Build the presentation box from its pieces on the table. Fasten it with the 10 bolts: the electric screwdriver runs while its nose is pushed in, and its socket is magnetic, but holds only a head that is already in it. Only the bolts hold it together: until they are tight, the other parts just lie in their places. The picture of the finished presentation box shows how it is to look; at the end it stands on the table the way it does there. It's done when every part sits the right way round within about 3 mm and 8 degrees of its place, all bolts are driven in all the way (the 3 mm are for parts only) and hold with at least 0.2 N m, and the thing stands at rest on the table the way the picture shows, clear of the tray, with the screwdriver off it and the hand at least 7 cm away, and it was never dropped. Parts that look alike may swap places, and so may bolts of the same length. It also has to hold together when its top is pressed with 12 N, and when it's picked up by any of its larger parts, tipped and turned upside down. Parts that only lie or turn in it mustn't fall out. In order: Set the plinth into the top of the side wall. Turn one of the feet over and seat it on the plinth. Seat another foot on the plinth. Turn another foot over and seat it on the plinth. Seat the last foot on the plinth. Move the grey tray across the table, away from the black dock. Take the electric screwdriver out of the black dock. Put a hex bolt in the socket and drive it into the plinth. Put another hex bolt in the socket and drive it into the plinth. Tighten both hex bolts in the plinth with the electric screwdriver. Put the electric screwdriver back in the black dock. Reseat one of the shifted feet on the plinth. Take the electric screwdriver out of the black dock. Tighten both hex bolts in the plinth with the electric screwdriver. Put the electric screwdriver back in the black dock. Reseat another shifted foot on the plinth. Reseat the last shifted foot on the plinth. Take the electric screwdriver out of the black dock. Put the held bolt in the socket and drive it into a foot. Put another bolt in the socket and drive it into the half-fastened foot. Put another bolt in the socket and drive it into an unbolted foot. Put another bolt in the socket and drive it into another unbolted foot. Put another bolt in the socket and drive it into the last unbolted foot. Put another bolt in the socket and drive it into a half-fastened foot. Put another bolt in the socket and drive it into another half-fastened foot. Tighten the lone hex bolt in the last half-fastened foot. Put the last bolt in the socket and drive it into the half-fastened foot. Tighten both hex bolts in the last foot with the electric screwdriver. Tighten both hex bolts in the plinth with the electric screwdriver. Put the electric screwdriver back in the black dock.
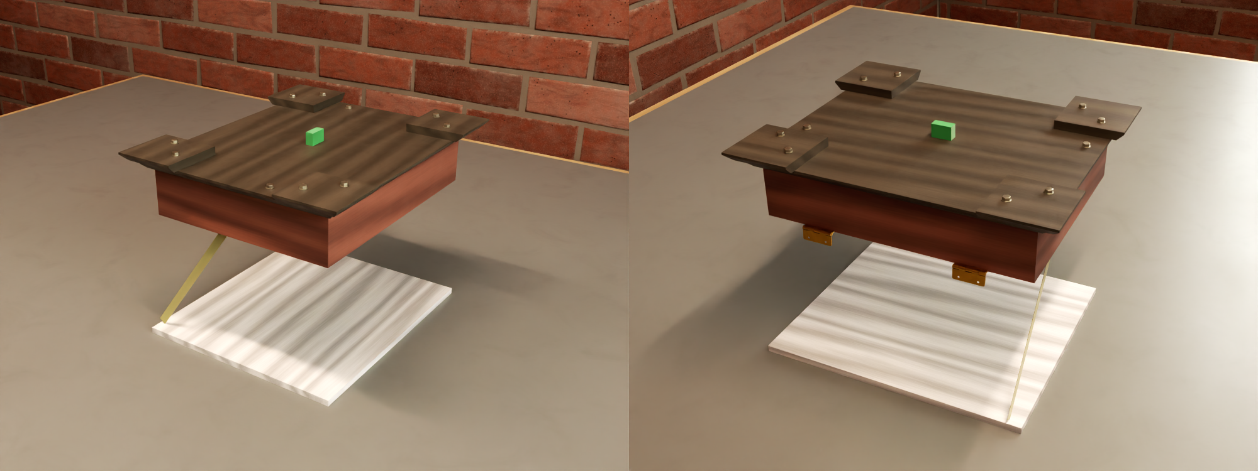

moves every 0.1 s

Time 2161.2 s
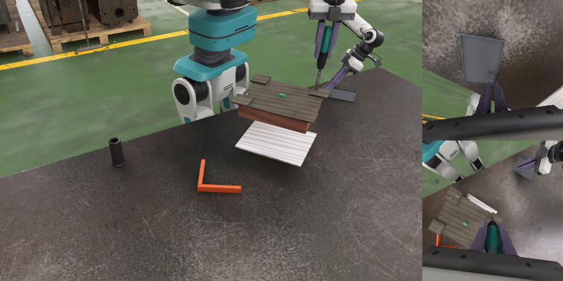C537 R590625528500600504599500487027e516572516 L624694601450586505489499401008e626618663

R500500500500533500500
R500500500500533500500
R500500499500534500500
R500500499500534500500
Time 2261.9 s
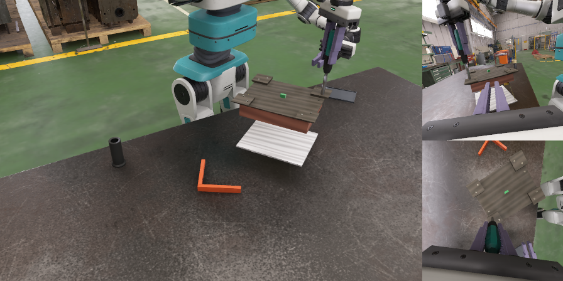C537 R592625520497600498462500592027e519561522 L596648565431514429428500569013e611637681

hold
hold
hold
hold
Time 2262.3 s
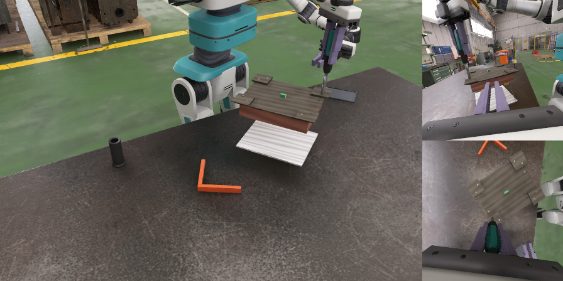C537 R592625520497600498462500592027e519561522 L596648565431514429428500569013e611637681

hold
hold
hold
hold
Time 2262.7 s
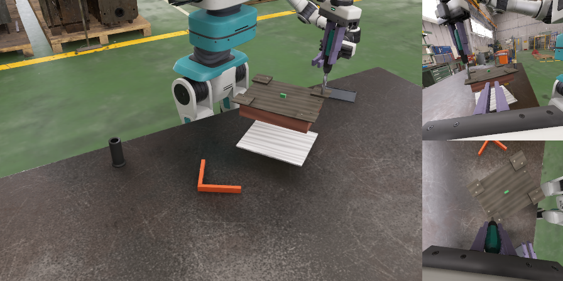C537 R592625520497600498462500592027e519561522 L596648565431514429428500569013e611637681

hold
hold
hold
hold
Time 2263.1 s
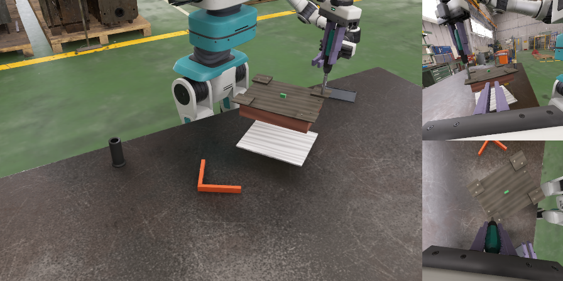C537 R592625520497600498462500592027e519561522 L596648565431514429428500569013e611637681

hold
hold
hold
hold
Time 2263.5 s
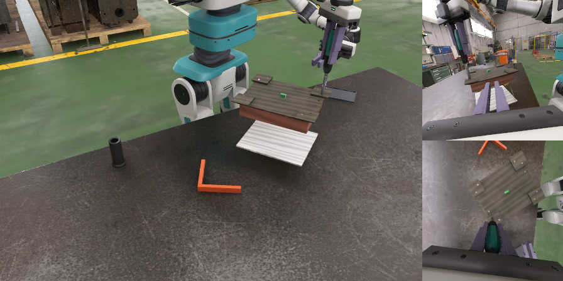C537 R592625520497600498462500592027e519561522 L596648565431514429428500569013e611637681

hold
hold
hold
hold
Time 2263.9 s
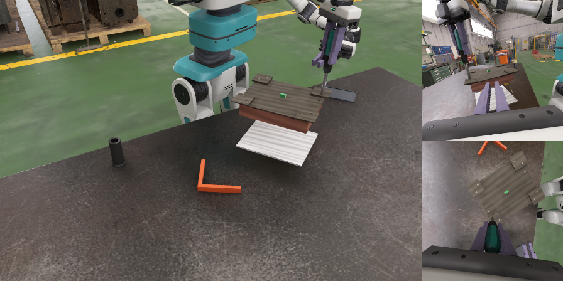C537 R592625520497600498462500592027e519561522 L596648565431514429428500569013e611637681

hold
hold
hold
hold
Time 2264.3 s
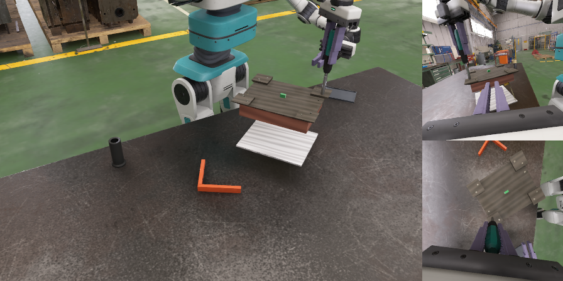C537 R592625520497600498462500592026e519561522 L596648565431514429428500569013e611637681

hold
hold
hold
hold
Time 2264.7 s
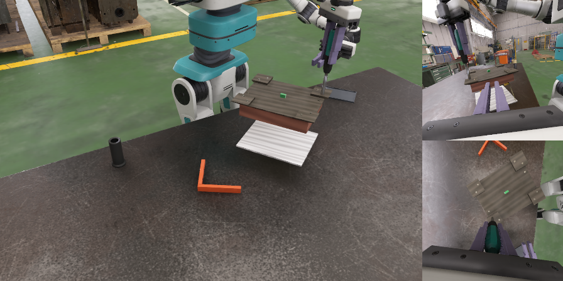C537 R592625520497600498462500592027e519561522 L596648565431514429428500569013e611637681

hold
hold
hold
hold
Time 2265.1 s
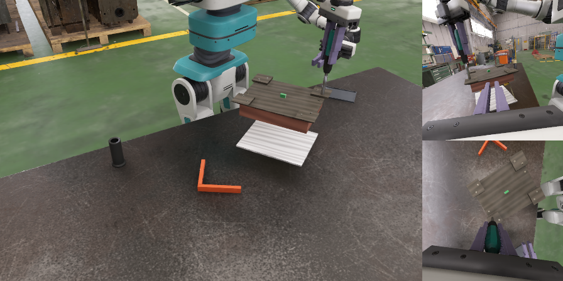C537 R592625520497600498462500592027e519561522 L596648565431514429428500569013e611637681

hold
hold
hold
hold
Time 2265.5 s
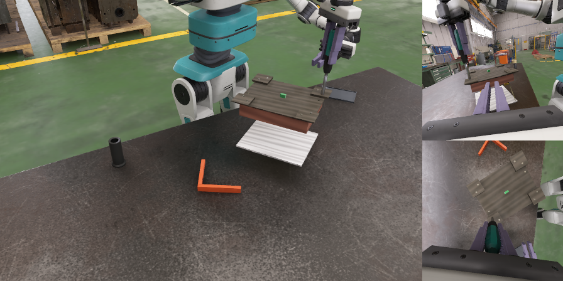C537 R592625520497600498462500592027e519561522 L596648565431514429428500569013e611637681

hold
hold
hold
hold
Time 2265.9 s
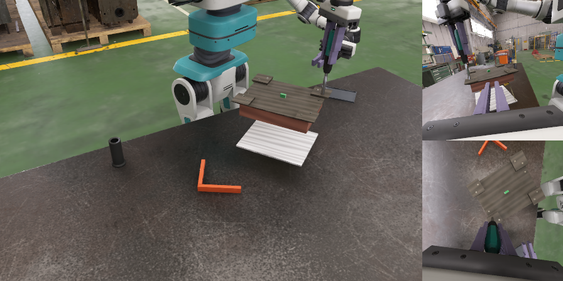C537 R592625520497600498462500592027e519561522 L596648565431514429428500569013e611637681

hold
hold
hold
hold
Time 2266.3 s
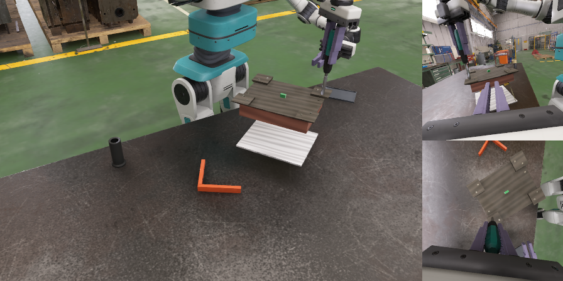C537 R592625520497600498462501592027e519561522 L596648565431514429428500569013e611637681

hold
hold
hold
hold
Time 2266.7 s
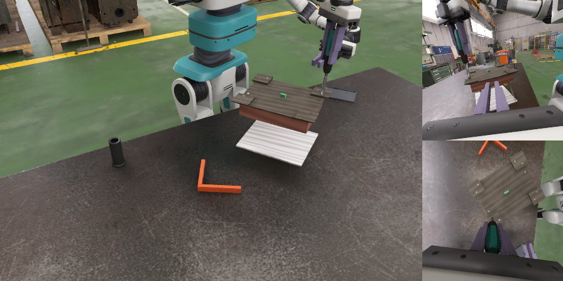C537 R592625520497600498462501592027e519561522 L596648565431514429428500569013e611637681

hold
hold
hold
hold
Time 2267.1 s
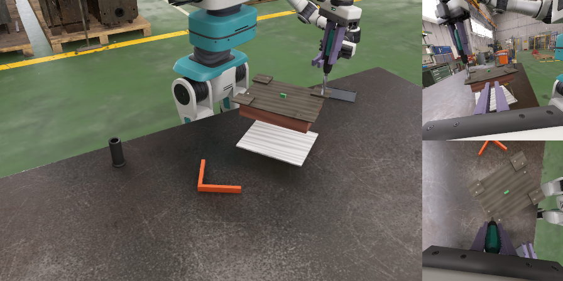C537 R592625520496600498462501592027e519561522 L596648565431514429428500569013e611637681

hold
hold
hold
hold
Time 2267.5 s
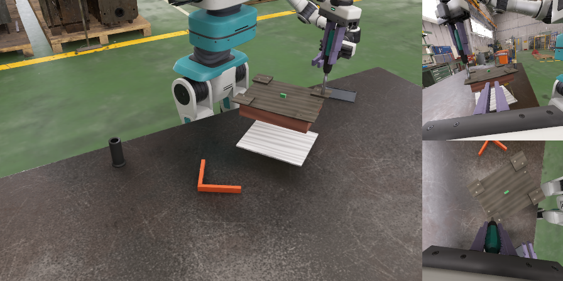C537 R592625520497600498462501592027e519561522 L596648565431514429428500569013e611637681

hold
hold
hold
hold
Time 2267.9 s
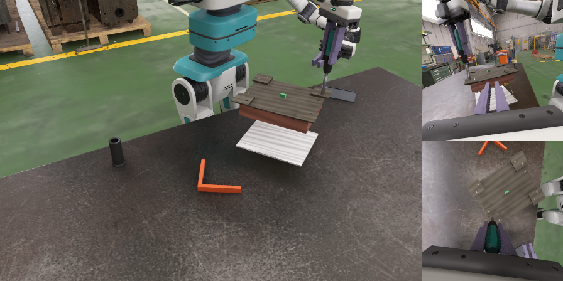C537 R592625520497600498462500592027e519561522 L596648565431514429428500569013e611637681

hold
hold
hold
hold
